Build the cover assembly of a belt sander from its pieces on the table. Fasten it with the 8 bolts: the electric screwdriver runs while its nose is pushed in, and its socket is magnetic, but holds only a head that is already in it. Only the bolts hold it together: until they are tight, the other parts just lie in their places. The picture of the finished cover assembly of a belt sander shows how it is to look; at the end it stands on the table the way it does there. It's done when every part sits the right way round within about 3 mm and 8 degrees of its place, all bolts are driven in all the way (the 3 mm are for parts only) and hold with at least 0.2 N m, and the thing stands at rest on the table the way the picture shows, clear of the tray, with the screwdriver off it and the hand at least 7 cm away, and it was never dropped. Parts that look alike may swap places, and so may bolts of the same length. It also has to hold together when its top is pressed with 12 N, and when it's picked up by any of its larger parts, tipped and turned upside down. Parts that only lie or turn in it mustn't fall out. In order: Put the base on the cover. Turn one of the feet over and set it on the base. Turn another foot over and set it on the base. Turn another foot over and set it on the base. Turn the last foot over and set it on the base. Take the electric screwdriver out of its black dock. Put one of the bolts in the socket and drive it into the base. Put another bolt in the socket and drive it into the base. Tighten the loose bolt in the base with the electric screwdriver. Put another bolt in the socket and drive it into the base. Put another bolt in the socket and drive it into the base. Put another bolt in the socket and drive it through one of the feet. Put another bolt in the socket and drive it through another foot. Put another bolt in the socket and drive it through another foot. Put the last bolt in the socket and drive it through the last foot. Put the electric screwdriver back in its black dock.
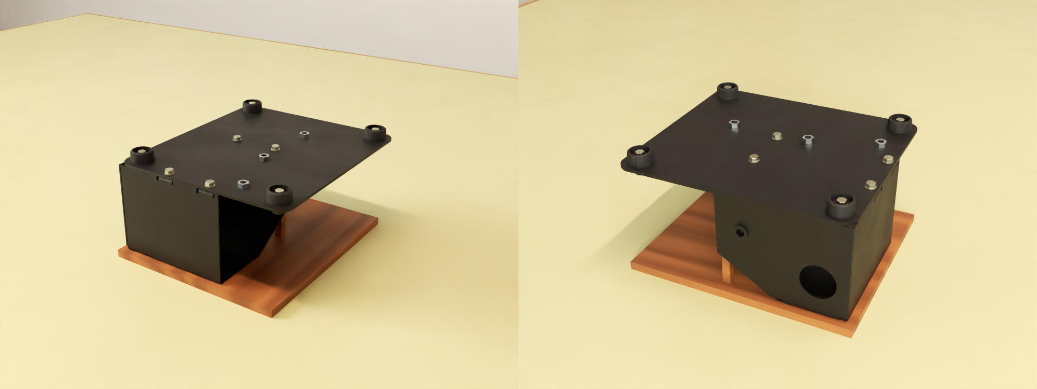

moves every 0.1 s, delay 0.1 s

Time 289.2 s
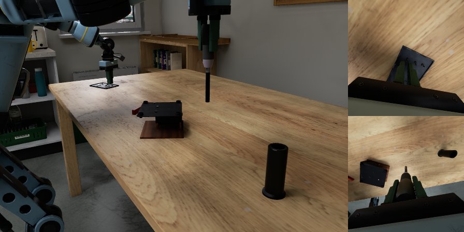C518 R521519437500600500549500413035e468488387 L407585663500600500457500410009e351494625

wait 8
L500501500
hold
L500500500
hold
hold
hold
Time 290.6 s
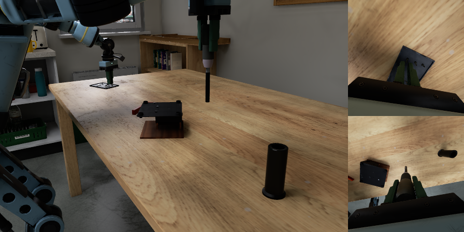C518 R521519437500600500549500413035e468488387 L407585663500600500457500410009e351494625

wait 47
L500501500500499500500
L499504500500497500500
L499506500500497500500
L499506500500498500500
L500505500
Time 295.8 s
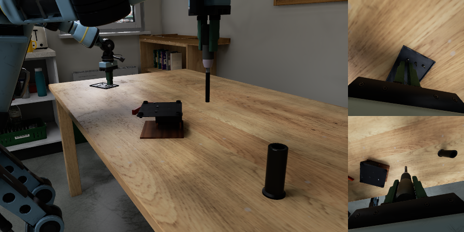C518 R521519437500600500549500413035e468488387 L407587663500600500460500408009e351495625

L500504500
L500503500
hold
hold
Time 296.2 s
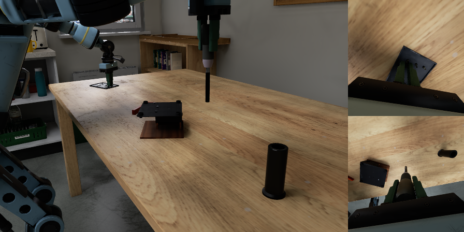C518 R521519437500600500549500413035e468488387 L407588663500600500460500408009e352496625

L500502500500499500491
hold
hold
hold
hold
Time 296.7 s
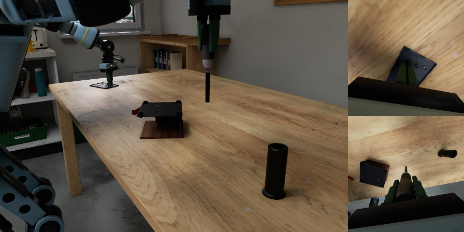C518 R521519437500600500549500413035e468488387 L407588663500600500461500408002e352496625

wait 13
L499502499
L499500499
L499496499499501500500
L501489496
L504484492498501498500
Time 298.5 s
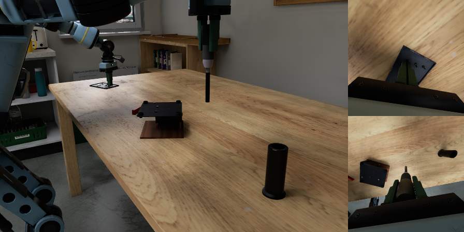C518 R521519437500600500549500413035e468488387 L407586662500600499460499408002e351495625

L507483483495502497500
L511485472493503495500
L516489461491504493500
L519492454488505491500e492497501
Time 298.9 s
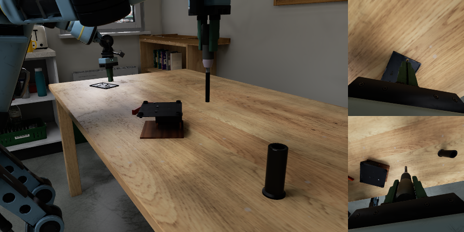C518 R521519437500600500549500413035e468488387 L412579650507599490456494410002e346492626

L521493451487505490500
L522493450487505490500
L521494449488505490500
L521493450488505489500
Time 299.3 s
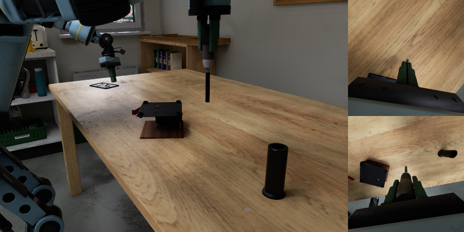C518 R521519437500600500549500413035e467488387 L421576628520593471448485416002e343492626

L521493451488505489500e499505500
L520493450488505489500
L521492450488505488500
L521492451489505488500
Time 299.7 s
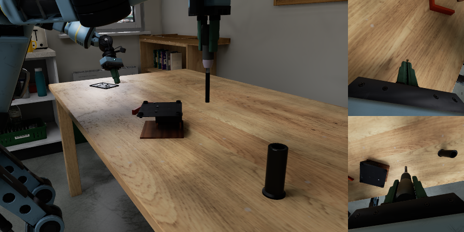C518 R521519437500600500549500413035e468488387 L431573606532582453438480424002e343495626

R497499504 L520492450489504488500e506510498
R494499510 L520491450489504488500
R487498519 L520492450489504487500
R480498528 L519493450489504487500
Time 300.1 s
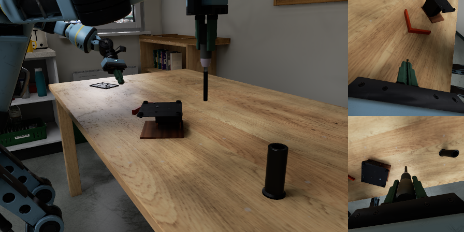C518 R518519441500600500549500413035e468488388 L439570584542567438430480431002e347501625

R475497536 L520492450489503487500
R473497541 L520492451489503487500e514522493
R471497542e509493517 L520492452490503487500
R470497543 L520490452490502487500
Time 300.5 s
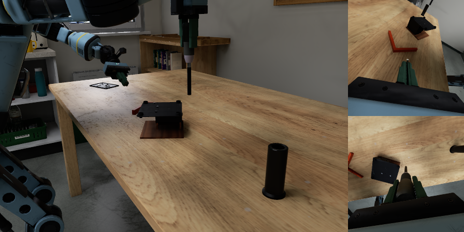C518 R507518458500600500549500413035e472487394 L448566563550547427423484438002e353511622

R470497543e510488522 L520490451490502487500
R470498543 L519492451490502487500
R471496543e511490529 L519490452490501486500
R471497544e510485531 L519491452490501486500
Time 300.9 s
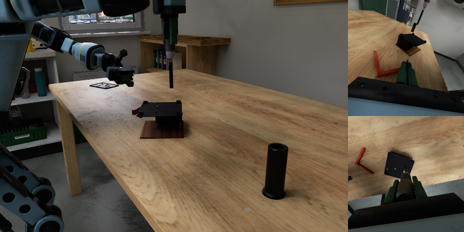C518 R494517477500600500549500413035e477483405 L457562541555525420419491442002e359526614

R471496544 L519491453490501487500
R470494544e507489537 L518491456491500488500
R470495544 L517493461493500490500
R471497543 L515495468495500493500
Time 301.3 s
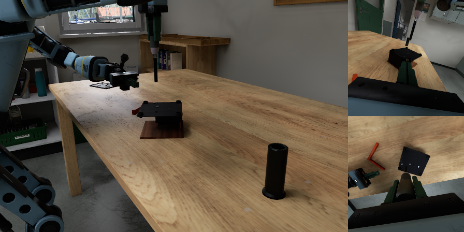C518 R481515497500600500549500413035e480477422 L465558522556504417417499444002e366541599

R473502538 L512499476497500497500
R477500534 L510497484
R483502525 L506499490
R488505517 L503500494
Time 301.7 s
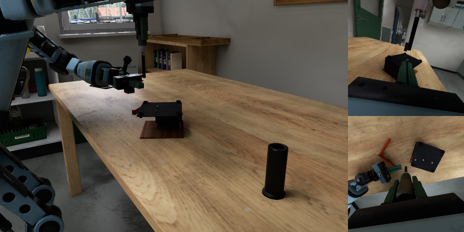C518 R471516512500600500549500413035e481477437 L469557514556500417417499444002e370545593

R494505509 L502500496
R497504504
hold
R500500500
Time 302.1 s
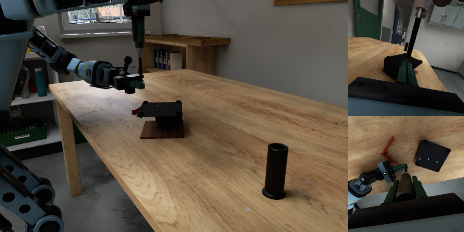C518 R469518514499600500549500413035e481478440 L470557513556500417417499444002e371545592

hold
hold
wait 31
L500500500500500500509
L499498501
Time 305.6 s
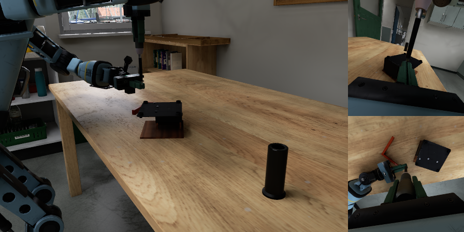C518 R469518514499600500549500413035e481478440 L470557513556500417417499444002e371545593

L497497501
L497497501
L498496500
L499496500
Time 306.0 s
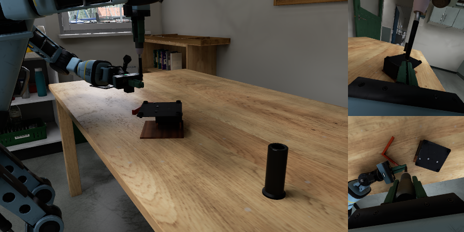C518 R469518514499600500549500413035e481478440 L469556513556500417417499444003e370544594

L499496501500500499509
L500495501500500499500
L500494500
hold
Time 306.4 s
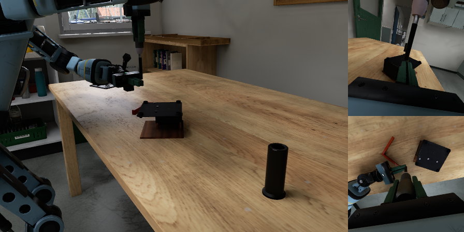C518 R469518514500600500549500413035e481478440 L469554513556500417417500444003e371543595

hold
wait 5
L501500500
L502500501
L502499502
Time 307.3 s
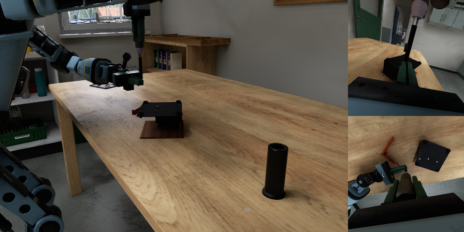C518 R469518514500600500549500413035e481478440 L469554513556500417417500444003e371543594

L502497501
L501495501
L500494500
hold
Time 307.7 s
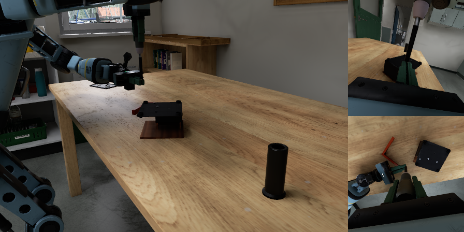C518 R469517514500600500549500413035e481478440 L469554514556500417417500444003e371542595

hold
hold
L500497501
L499497500
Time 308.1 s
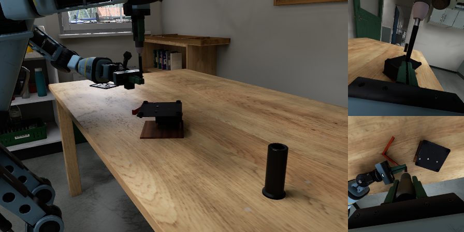C518 R469517514499600500549500413035e481478440 L469553514556500417417500444003e371542595

hold
L499499499
hold
L500499499
hold
L500500500
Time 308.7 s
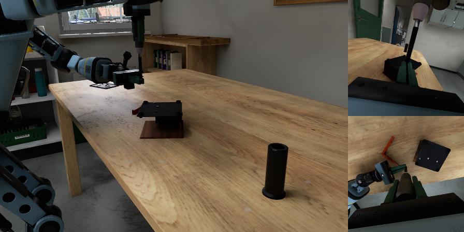C518 R469517514499600500549500413035e481478440 L469553514556500417417500444003e371542595

L500501500
L500502500
hold
L500501501
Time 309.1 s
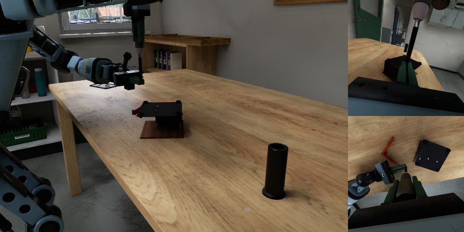C518 R469518514499600500549500413035e481478440 L469554514556500417417500444003e371543595

hold
hold
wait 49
L499500500500500500514
L499501500500500500511
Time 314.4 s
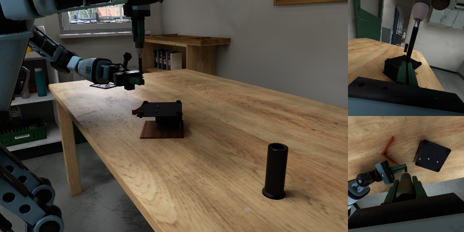C518 R469518514499600500549500413035e481478440 L469554514556500417417500444009e371543595

hold
hold
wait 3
L498500503e500499505
R500499499e500496499 L495500508
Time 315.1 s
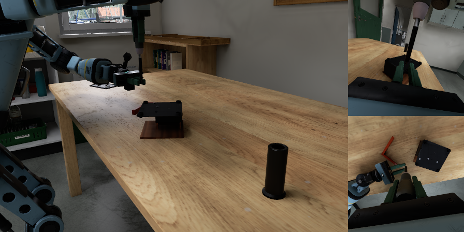C518 R469518514499600500549500413035e481478440 L469554514556500417417500444014e371543595

R502499497 L490499516
R506498492 L485498523500500502500
R513501483 L480503530500500506500
R520504474 L478505537500500510496
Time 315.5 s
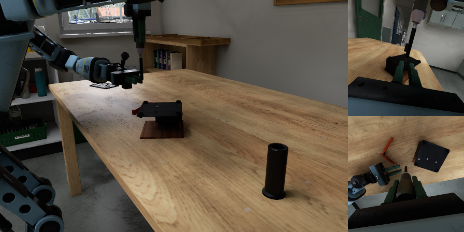C518 R471518512500600500549500413035e481478435 L464554522556501417417498444014e363540602

R525508467 L478507542501499516500
R528511462 L479508544501498521500
R530513459 L479508546501497524506
R529513460 L479509547501496526500e486453527
